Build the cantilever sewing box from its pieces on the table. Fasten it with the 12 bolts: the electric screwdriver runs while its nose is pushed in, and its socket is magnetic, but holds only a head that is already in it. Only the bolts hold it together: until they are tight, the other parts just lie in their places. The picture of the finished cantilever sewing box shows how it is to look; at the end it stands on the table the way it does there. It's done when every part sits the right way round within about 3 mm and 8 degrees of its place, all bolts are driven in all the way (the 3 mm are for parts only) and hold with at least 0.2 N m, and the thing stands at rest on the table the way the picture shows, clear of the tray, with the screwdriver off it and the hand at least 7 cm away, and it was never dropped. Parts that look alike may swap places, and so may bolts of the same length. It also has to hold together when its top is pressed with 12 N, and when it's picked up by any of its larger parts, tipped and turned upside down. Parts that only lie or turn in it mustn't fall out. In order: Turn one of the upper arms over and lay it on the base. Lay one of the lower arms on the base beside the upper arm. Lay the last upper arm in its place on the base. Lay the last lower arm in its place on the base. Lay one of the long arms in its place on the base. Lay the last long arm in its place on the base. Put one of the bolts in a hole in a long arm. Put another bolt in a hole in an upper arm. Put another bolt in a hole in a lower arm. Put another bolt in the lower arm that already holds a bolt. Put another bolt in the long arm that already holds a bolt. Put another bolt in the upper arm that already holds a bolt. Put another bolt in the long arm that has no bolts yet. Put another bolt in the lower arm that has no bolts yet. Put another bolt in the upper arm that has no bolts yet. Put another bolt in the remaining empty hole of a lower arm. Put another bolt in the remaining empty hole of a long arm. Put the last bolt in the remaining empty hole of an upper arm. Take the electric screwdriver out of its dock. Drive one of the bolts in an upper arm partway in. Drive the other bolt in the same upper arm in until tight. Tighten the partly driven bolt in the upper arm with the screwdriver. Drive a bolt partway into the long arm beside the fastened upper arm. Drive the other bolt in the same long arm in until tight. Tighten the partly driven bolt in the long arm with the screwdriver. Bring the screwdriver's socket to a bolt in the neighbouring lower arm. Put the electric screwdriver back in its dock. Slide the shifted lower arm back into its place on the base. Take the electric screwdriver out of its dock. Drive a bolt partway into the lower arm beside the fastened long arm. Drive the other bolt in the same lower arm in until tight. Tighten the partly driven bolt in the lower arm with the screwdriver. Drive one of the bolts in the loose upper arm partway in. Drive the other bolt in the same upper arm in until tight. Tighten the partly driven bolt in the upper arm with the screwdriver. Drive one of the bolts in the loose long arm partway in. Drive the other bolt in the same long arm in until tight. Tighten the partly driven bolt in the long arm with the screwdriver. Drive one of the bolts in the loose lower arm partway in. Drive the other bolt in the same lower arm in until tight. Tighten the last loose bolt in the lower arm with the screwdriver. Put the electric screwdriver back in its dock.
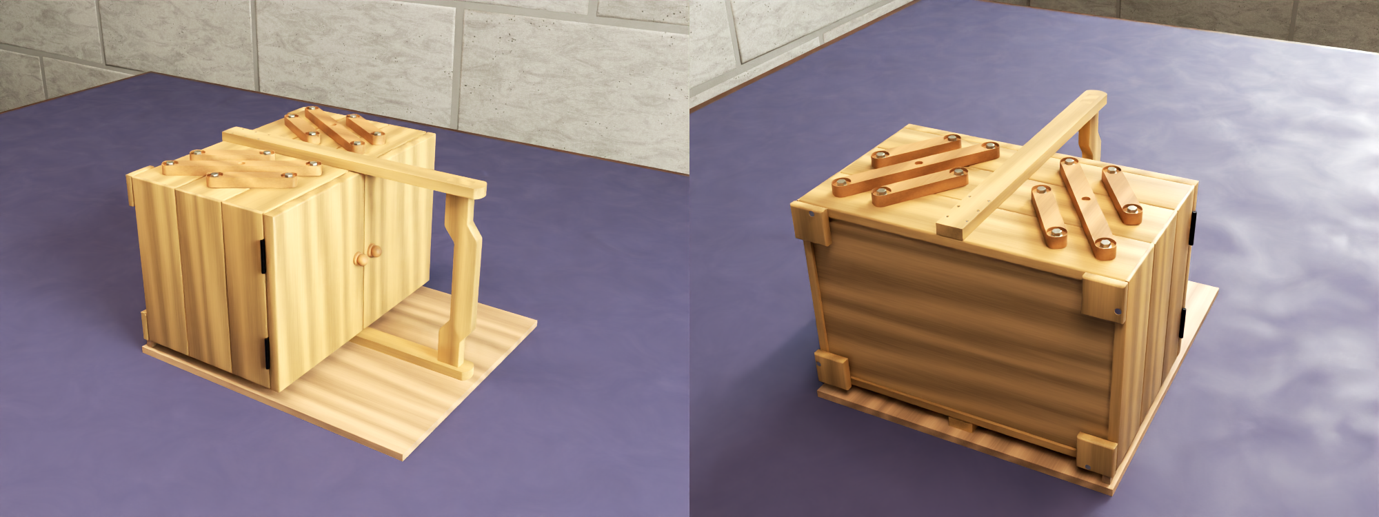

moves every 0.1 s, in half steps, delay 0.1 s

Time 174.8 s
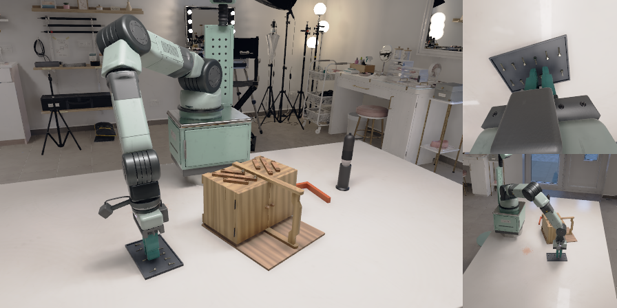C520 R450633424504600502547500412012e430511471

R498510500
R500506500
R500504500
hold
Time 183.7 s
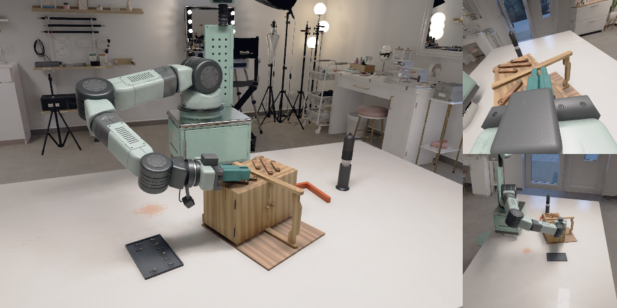C520 R508588450593513533533502406006e402551487

R500506500
hold
R500500500500500500500
hold
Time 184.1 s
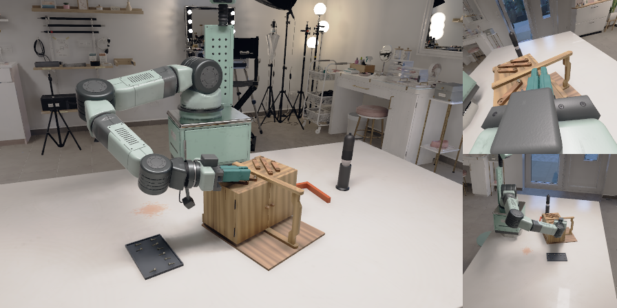C520 R508588450593512533534502406006e402552487

hold
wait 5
R500496502
hold
hold
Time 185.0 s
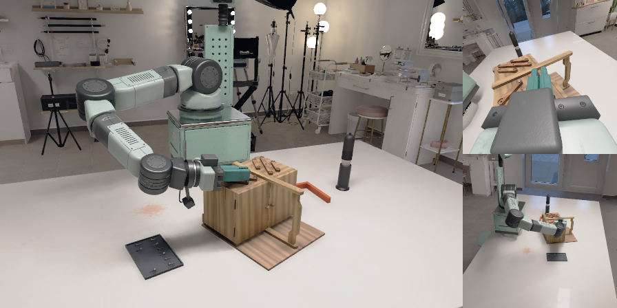C520 R508588450593512534534502406006e402551487

R500502498
R500504498
R500506500
hold
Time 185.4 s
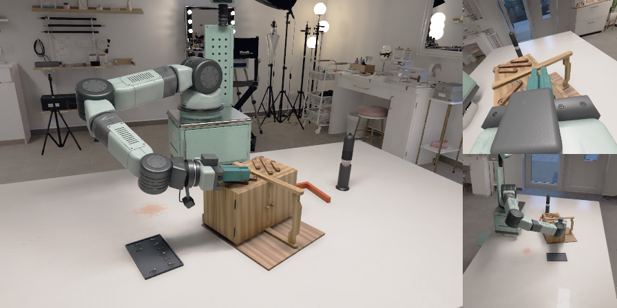C520 R508588450593512533533502406006e402551487

R500506500
hold
R500504500
hold
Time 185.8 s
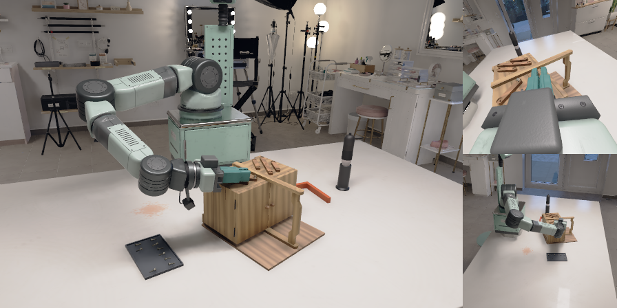C520 R508589450593512533534502406006e403552487

R500502502
R500502502
R500502500
hold
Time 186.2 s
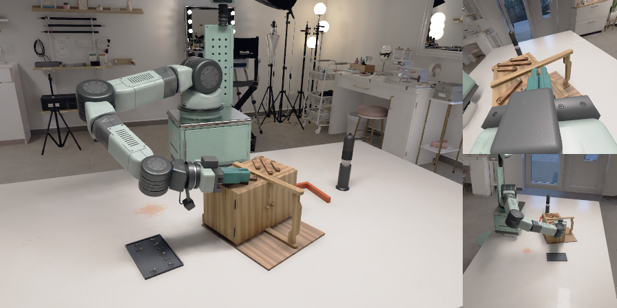C520 R508590450593512534534502406006e403552487

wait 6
R500500500500500500514
R500500500500500500508
hold
hold
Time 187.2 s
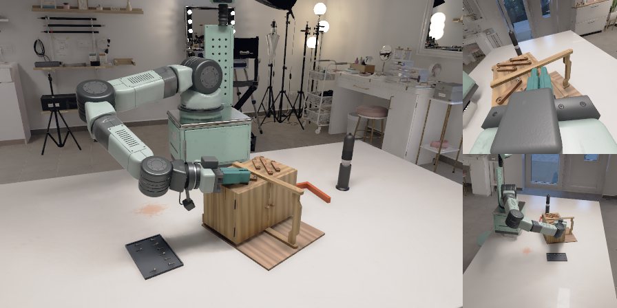C520 R508590450593512533534502406013e403552487

R500496500
R500490500
R500478498500500502500
R499464496
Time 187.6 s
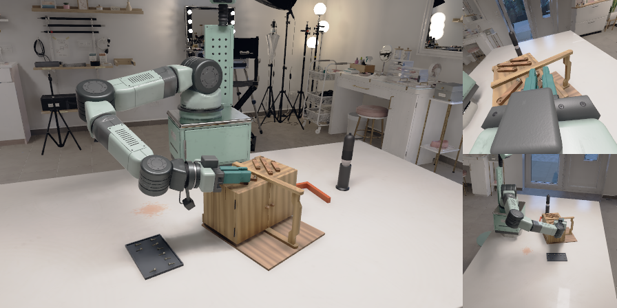C520 R508589450593512533534502406014e402552487

R493466485498498509500
R483482461492498520500
R470504439487496534500
R453526428481496545500
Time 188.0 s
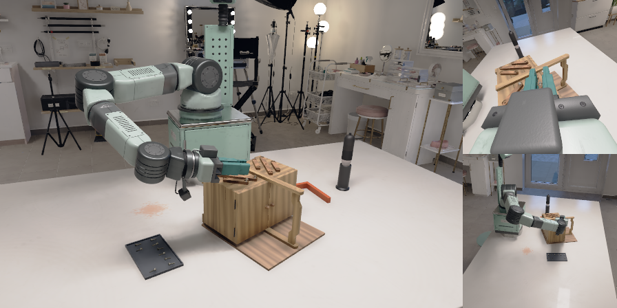C520 R506583446592520534534502406014e403543485

R439546428479496552503
R426566435477496554500
R419578448478496556500
R411584460476496559496
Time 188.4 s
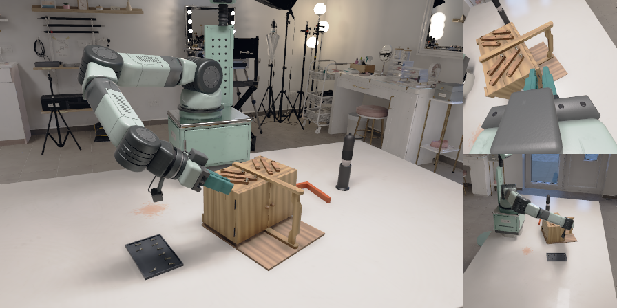C520 R494592431577556531537501407016e412528478

R407586478476496557500
R405588495474496557500
R410584510475496555500
R417580521478496550500
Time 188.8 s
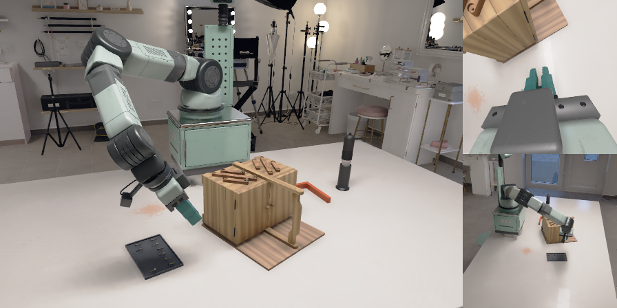C520 R474610426547586520539500408012e417517477

R435572523482496539500
R459566519489498525500e520496489
R482552510495500513500
R495532503
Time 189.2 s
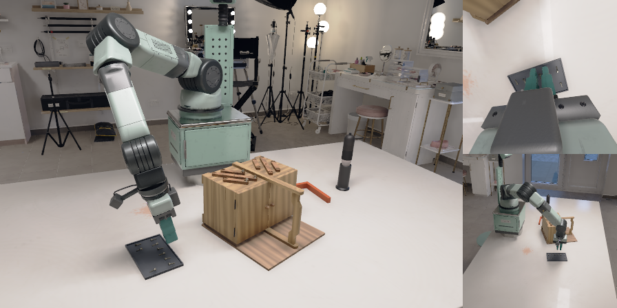C520 R460626429520598509541500409012e422511476

R498514500
R500506500
hold
hold
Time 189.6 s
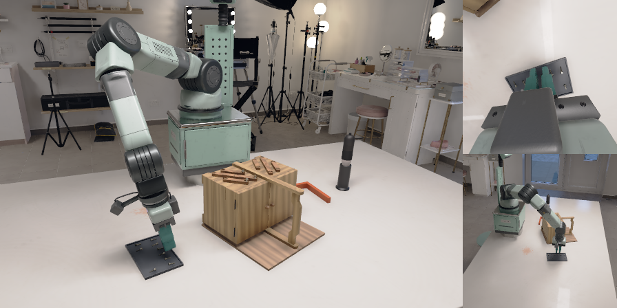C520 R459630430518598508541500409012e423513474

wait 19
R498506498500504500500
R495512497
R495516497500504500500
R496514499
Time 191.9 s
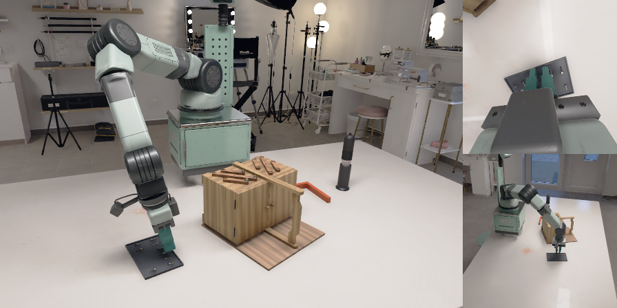C520 R459631430518598508539500408012e423514474

R498512500
R500508500
R500506500
R500504498
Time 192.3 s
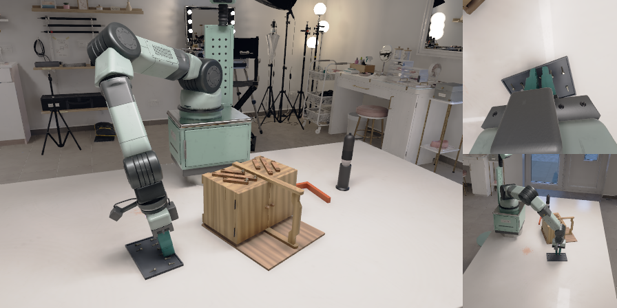C520 R459634429518598508539500408012e423516473

R500504500
R500502500
hold
R500502500500500500488
hold
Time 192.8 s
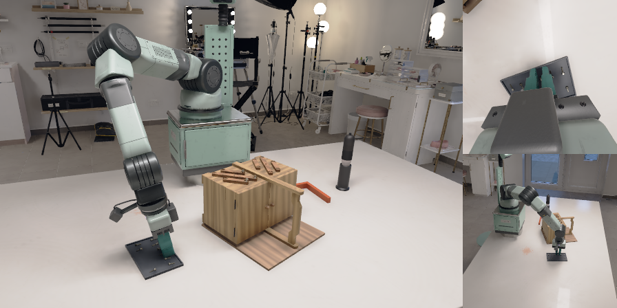C520 R459635429518598508539500408012e423516473

hold
hold
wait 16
R500498500
R500490500
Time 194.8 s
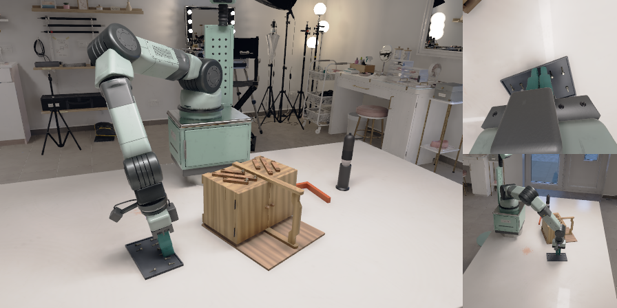C520 R459635429518598508539500408006e423516473

R502470500
R506446499502500498500
R521428493501498496500
R544418488503498493500
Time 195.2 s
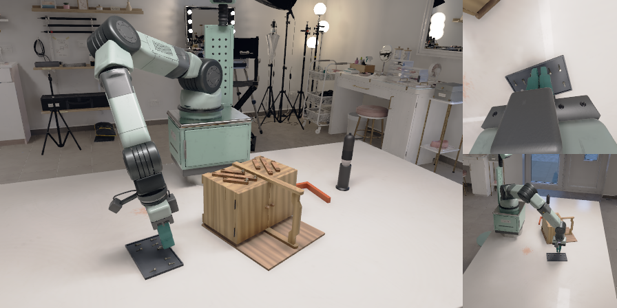C520 R459626429519598508538500408006e423512475

R567412487506496488500
R586410491507496486500
R594410506507496484500
R599408521509496484500e514466509
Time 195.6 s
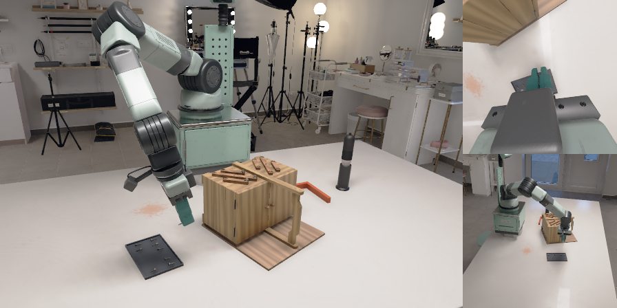C520 R475608427526596512541500409006e426504477

R593412539509498484500
R590416554509498484500
R583430570507496484500
R576450585509496484500
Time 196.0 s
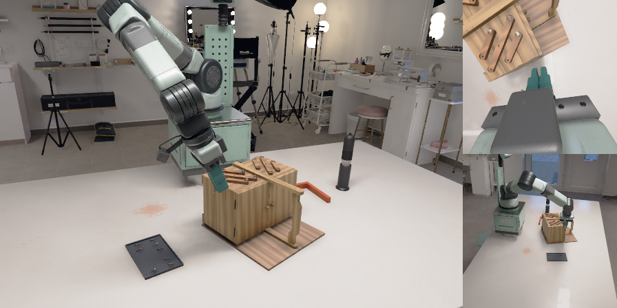C520 R495589436537591517543500410006e429495480

R560474593509496484500
R548488596507496486500
R532498579506498490500
R517500549505500493500
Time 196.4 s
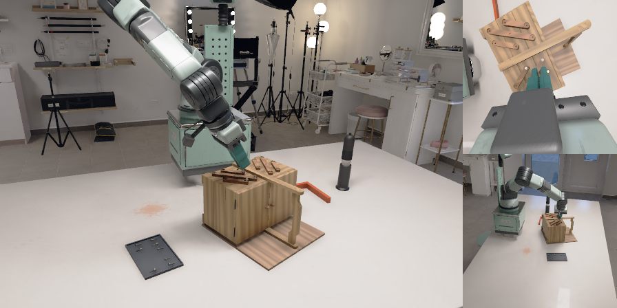C520 R507584456545586523545500411006e428489485

R506500525
hold
hold
hold
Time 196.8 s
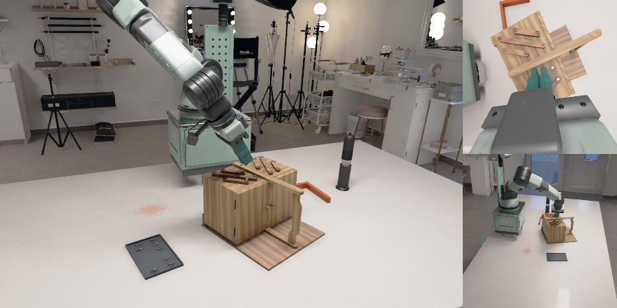C520 R508584461547585524545501411006e427488487

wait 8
R498500498503500493500
R491498496507500484500
R481498490516500470500
R474500485525500455500
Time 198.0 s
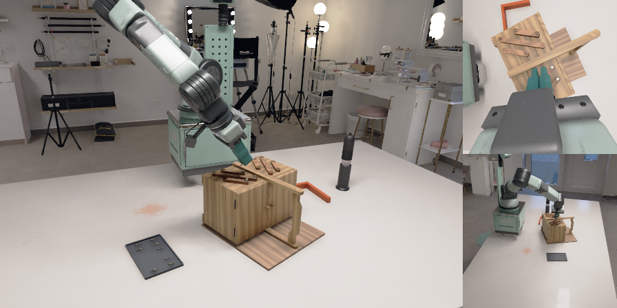C520 R507584460551582526545500411006e423492487

R467502481532500444500
R465506479533502437500
R465508481533502437500
R465508481534500439500
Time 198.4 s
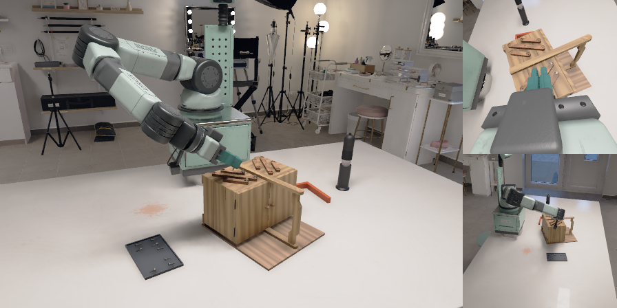C520 R501585456577550540545502411006e404522487

R470508484531500444500
R479510488526502451500
R488508494517502467500
R496506499511500483500
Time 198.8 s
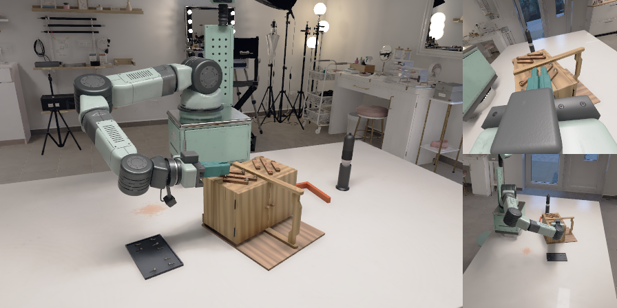C520 R495587453589506545545503411006e401551489

R500504500
hold
hold
R500500500
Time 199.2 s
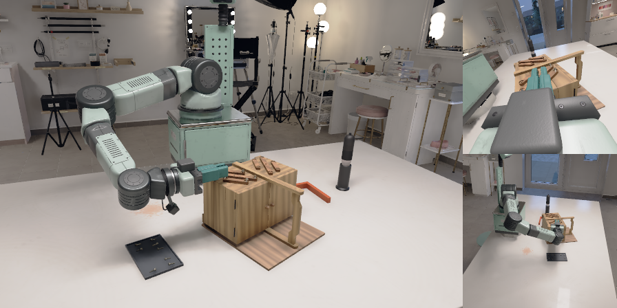C520 R494588453589497546546504411006e401557489

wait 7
R500502500
R500504500
R500506500
R500506500
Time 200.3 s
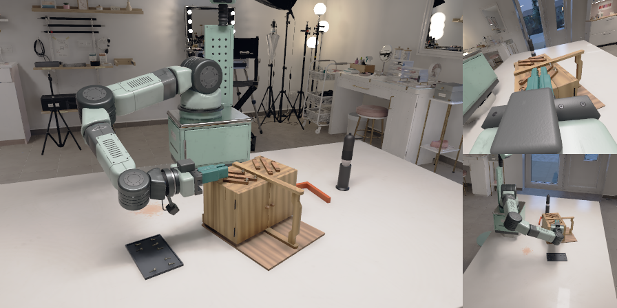C520 R494588453589497546546504411006e401557489

R500506500
hold
R500506500
R500500500
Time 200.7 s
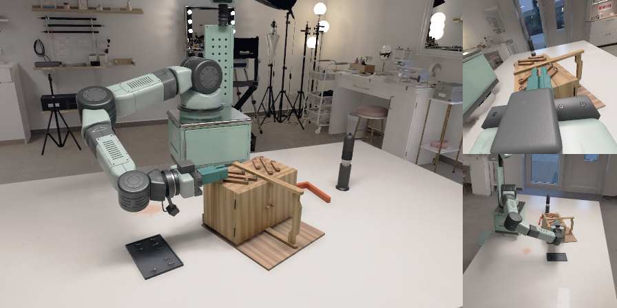C520 R494588453589497546546503411006e402557489

hold
hold
hold
hold
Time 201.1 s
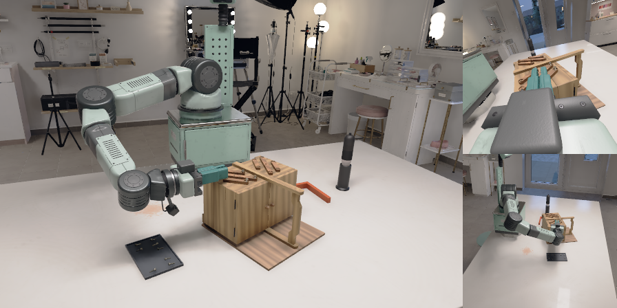C520 R494588453589497546546504411006e402557489

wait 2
R500498500
R500496500
hold
R500500500
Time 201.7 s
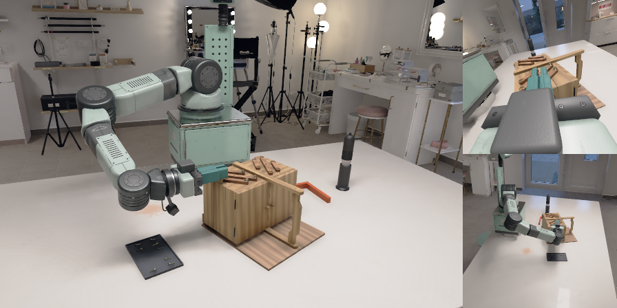C520 R494588453589497546546504411006e401557489

R500504500
R500506500
R500506500
hold
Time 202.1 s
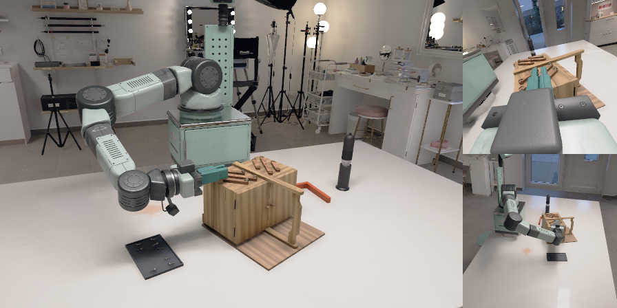C520 R494588453589497546546504411006e402557489

R500500500500500500500
hold
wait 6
R502498502
R502496502
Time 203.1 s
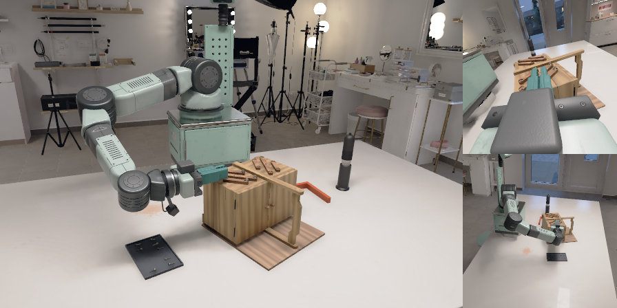C520 R494588453589497546546503411006e402557489

R500498500
hold
R500504500
R500506500
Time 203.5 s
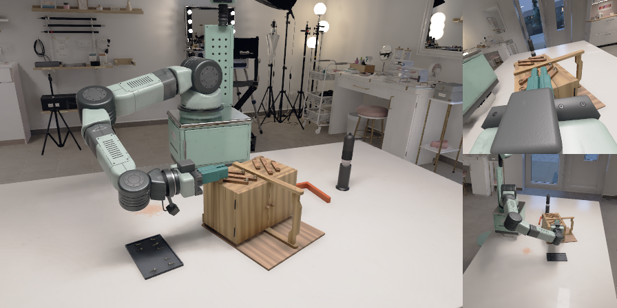C520 R494588453589497546546503411006e401557489

R500506500
R500504500
R500504500
hold
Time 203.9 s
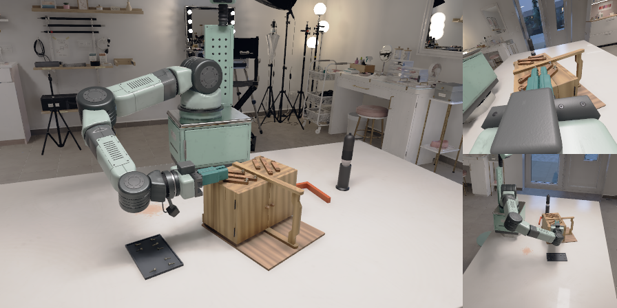C520 R494589453589497546546503411006e402558489

R500502500
R500502500
hold
hold
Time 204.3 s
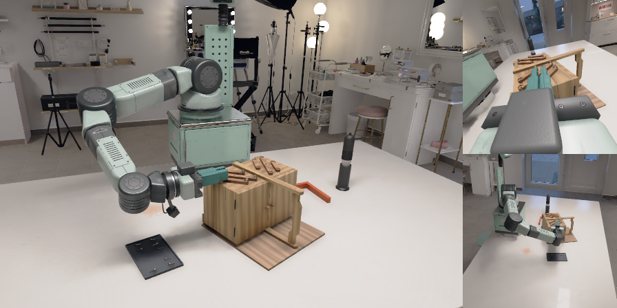C520 R494590453589497546546503411006e402558489

hold
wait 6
R500500500500500500514
R500500500500500500508
hold
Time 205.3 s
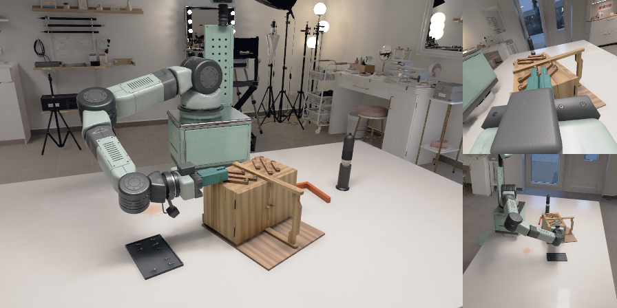C520 R494590453589497546546503411006e402558489

hold
R500498500
R500492500
R500480500
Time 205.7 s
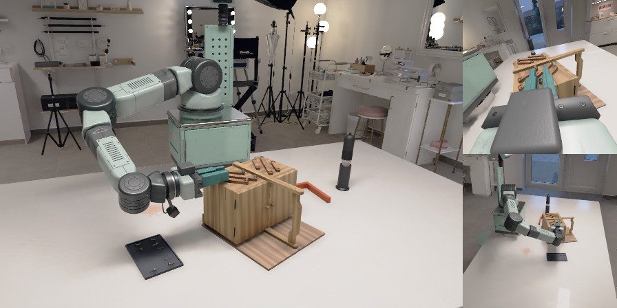C520 R494590453589497546546503411014e402558489

R498466500498500502500
R493464497495500507500
R481480490488498521500
R468500485481498535500
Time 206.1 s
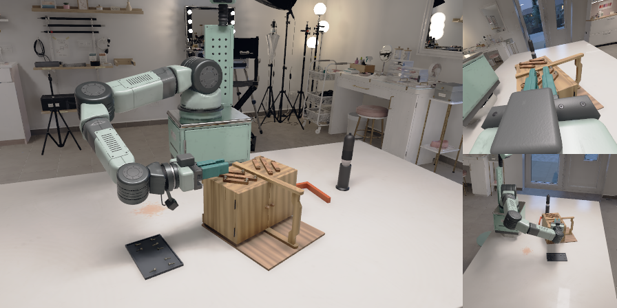C520 R494584453589500546546503411014e400553489

R454516479474498547500
R444532480469496554503
R439554477468496558500
R439572477468498558500
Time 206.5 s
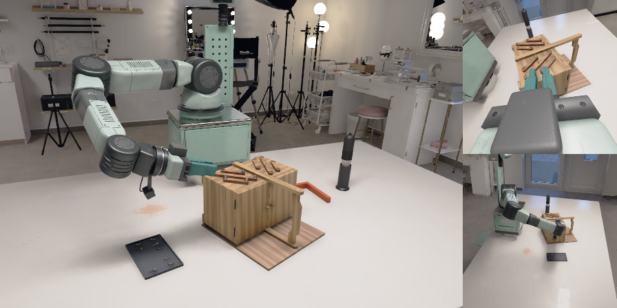C520 R484587449582536544547502412014e400534489

R434584478466498561500
R432586480468498558495
R428586479468498558500
R428584481468498558500
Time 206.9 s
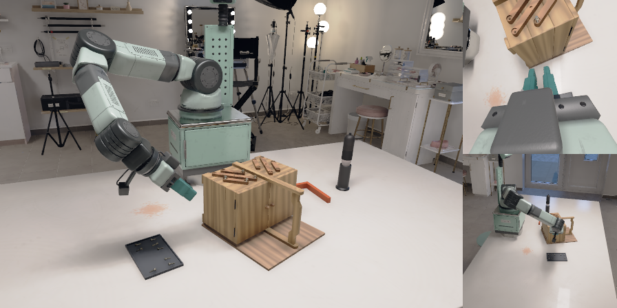C520 R470604444557576532547501412017e404518488

R431584483469498556505e543450480
R442578486473498545500
R459572493480498531500
R481558498489500517500
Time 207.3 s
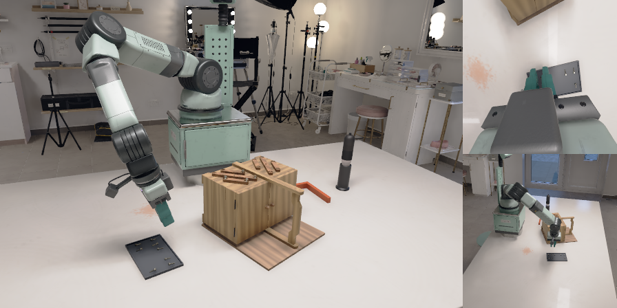C520 R456621440523596513548501412012e412509484

R494538499
R498520500
hold
R500502500
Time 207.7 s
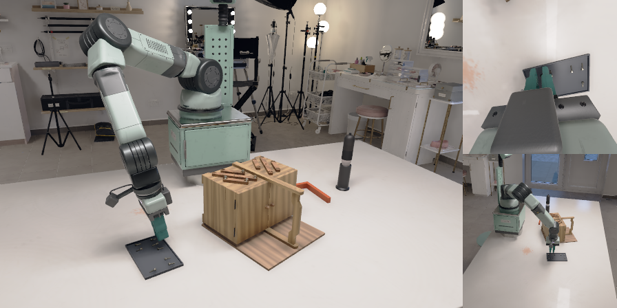C520 R453630440516598509549500413012e416511481

hold
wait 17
R500502500
R498508498500498500500
R495512497500496500500
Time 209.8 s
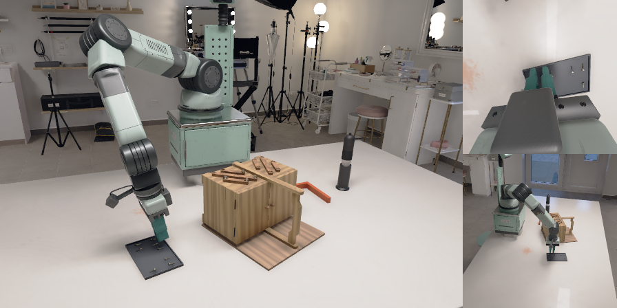C520 R453630440516598509549500413012e416511480

R495514497
R496514499
R498512500
R500510500
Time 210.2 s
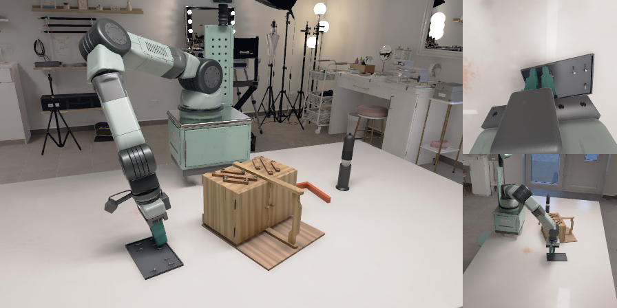C520 R452633439516598509550500413012e415513480

R500508500
hold
R500502498
R502502500500500500488
hold
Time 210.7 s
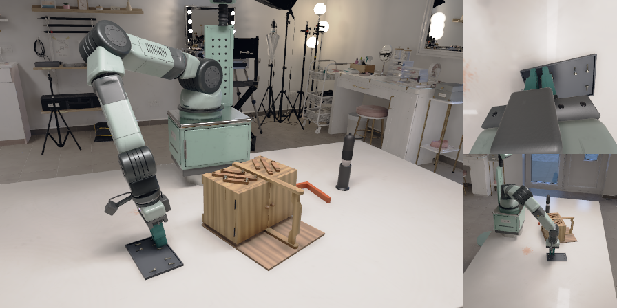C520 R452635439516598509550500413012e415515479

hold
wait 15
R500500500
R500494500
R500480500
